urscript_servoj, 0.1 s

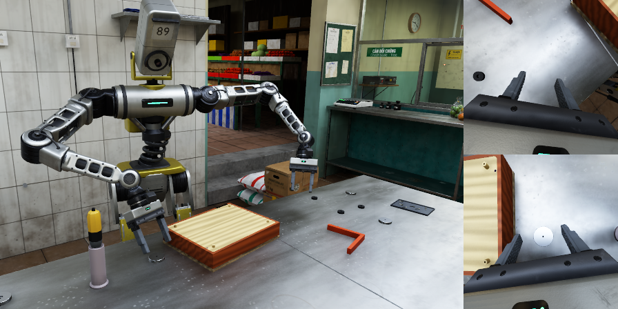R joints 66 42 -98 103 -137 50 49, 478 -116 52, 43 24 -87, 48 -87 0, 79. L joints 35 97 -72 89 -46 39 -75, 347 514 94, 37 -31 -88, -65 -76 0, 59. Torso joints 435. Base. Camera 1467 -370 587, -86 44 -25, 45 89 2
servoj([1.1483, 0.7351, -1.7019, 1.8058, -2.3976, 0.8735, 0.8579]) # right
rq_move(72) # right
servoj([0.6114, 1.6945, -1.2622, 1.5551, -0.8094, 0.6847, -1.3107]) # left
rq_move(117) # left
set_torso([0.435])
set_base([0.000, 0.000, 0.0000])

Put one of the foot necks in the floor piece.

servoj([1.1489, 0.7345, -1.7020, 1.8058, -2.3973, 0.8746, 0.8578]) # right
servoj([0.6097, 1.7221, -1.3524, 1.4563, -0.6152, 0.6825, -1.4768]) # left
set_base([0.000, 0.000, -0.0003])
